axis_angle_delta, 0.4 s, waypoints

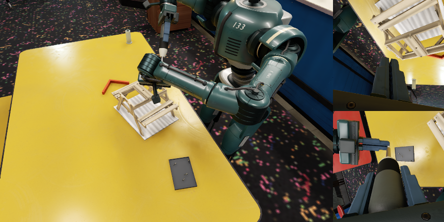R 374 -53 465, 36 61 -71, -4 -75 -66, 36. L 444 63 344, -29 -50 -81, 86 -50 0, 2. Base. Camera 667 712 885, -26 -66 -70, -93 37 0

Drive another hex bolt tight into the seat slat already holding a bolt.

right position: 0.0 0.0 0.1; rotation: 0.75 -0.66 -0.05 0.2; gripper: 0.0
left position: -0.4 -0.5 0.7; rotation: 0.96 0.25 -0.09 0.1; gripper: 0.0
base: 0.0 0.0 0.0
